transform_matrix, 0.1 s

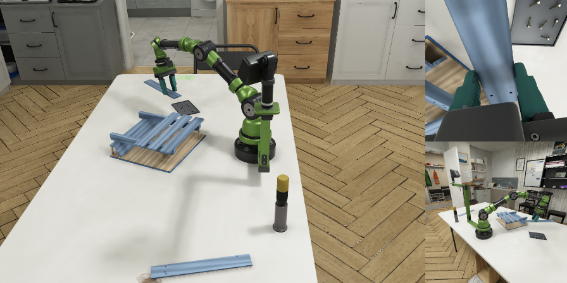R 399 -323 133, -19 19 -96, -72 -70 0, 43. Camera 27 1501 971, 8 -85 -52, -100 -8 -3
matrix: 0.670 -0.718 -0.191 0.399 -0.691 -0.696 0.194 -0.323 -0.272 0.002 -0.962 0.133; gripper: 0.043

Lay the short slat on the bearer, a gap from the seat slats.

matrix: 0.824 -0.516 -0.234 0.412 -0.496 -0.857 0.140 -0.301 -0.273 0.000 -0.962 0.136; gripper: 0.033
